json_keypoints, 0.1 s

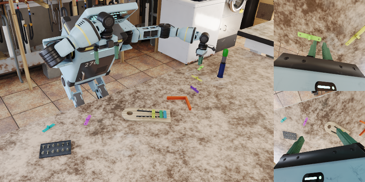R 416 -115 345, 0 -1 -100, 0 100 -1, 110. L 370 773 61, 0 0 -100, 29 -96 1, 20. Base. Camera 1482 -771 915, -66 54 -53, 62 79 3
{"right": {"points": [416.2, -114.2, 465.5, 416.5, -180.1, 346.0, 416.4, -50.1, 345.0]}, "left": {"points": [369.7, 773.2, 181.4, 375.8, 753.7, 61.5, 364.2, 791.7, 61.3]}, "base": [0.0, 0.0, 0.000]}

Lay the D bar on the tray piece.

{"right": {"points": [416.5, -114.2, 465.4, 416.7, -180.2, 345.9, 416.6, -50.2, 344.9]}, "left": {"points": [360.1, 802.7, 170.7, 365.5, 783.8, 50.7, 354.6, 822.0, 50.8]}}
